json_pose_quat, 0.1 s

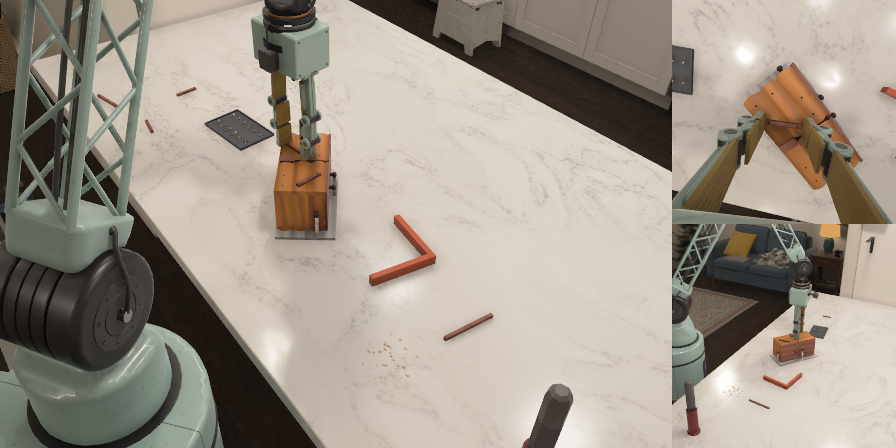R 618 -72 130, 1 0 -100, -52 -85 -1, 59. Base. Camera -384 -426 822, 73 20 -65, 26 -97 0
{"arm": {"position": [0.618, -0.072, 0.130], "rotation": [0.002, -0.963, 0.271, -0.003], "gripper": 0.059}, "base": [0.000, 0.000, 0.000]}

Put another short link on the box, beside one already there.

{"arm": {"position": [0.618, -0.072, 0.132], "gripper": 0.069}}
